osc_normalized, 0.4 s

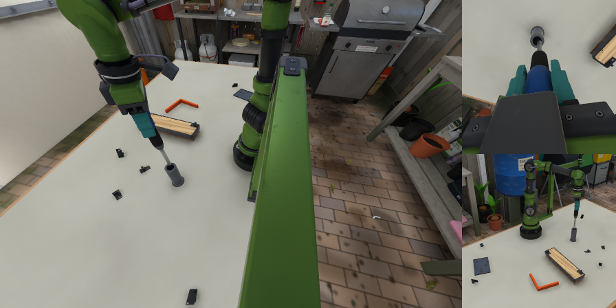R 267 188 279, 5 3 -100, 59 -81 0, 34. Camera -3 427 540, 14 -60 -78, -97 -23 0

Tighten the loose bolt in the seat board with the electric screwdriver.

[0.310, -0.279, 0.038, 0.000, 0.000, 0.000, 0.49]
